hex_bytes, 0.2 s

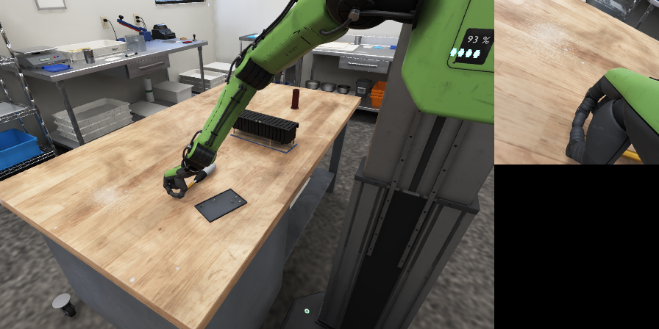R -248 596 727, -11 99 -12, -80 -1 60, 0, tips 18 39 106, 20 51 108, 7 45 64, -10 42 57. Base. Camera 606, 0 54 84, 100 0 0

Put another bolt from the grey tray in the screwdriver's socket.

8037F684E7FC80280DFFF800800800800800800800800800800800800800800800
